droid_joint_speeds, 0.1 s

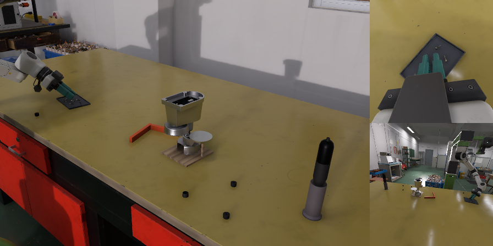R joints -120 61 128 96 -114 -46 94, 607 168 793, 47 -61 -64, -79 -62 1, 11. Torso joints 468. Base. Camera -140 -1159 1346, 68 60 -43, 67 -74 2

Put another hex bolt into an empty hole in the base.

[0.00, -0.02, 0.00, -0.02, 0.00, 0.00, 0.02, 0.88, 0.000, 0.000, 0.000, 0.00]
